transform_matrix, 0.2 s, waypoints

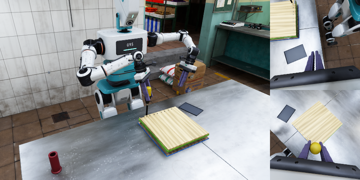R 457 -41 953, 28 19 -94, 58 -81 1, 37. L 330 334 888, 1 -34 -94, -100 0 0, 6. Base. Camera 1297 -650 1555, -75 46 -47, 51 86 2
right matrix: 0.766 0.581 0.277 0.457 0.549 -0.814 0.190 -0.041 0.336 0.006 -0.942 0.953; gripper: 0.037
left matrix: 0.002 -1.000 0.006 0.330 -0.941 -0.004 -0.338 0.334 0.338 -0.005 -0.941 0.888; gripper: 0.006
base: 0.000 0.000 0.000

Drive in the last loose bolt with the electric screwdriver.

right matrix: 0.766 0.581 0.276 0.456 0.549 -0.814 0.190 -0.041 0.335 0.006 -0.942 0.948; gripper: 0.027
left matrix: 0.002 -1.000 0.006 0.330 -0.941 -0.004 -0.338 0.333 0.338 -0.005 -0.941 0.888; gripper: 0.008
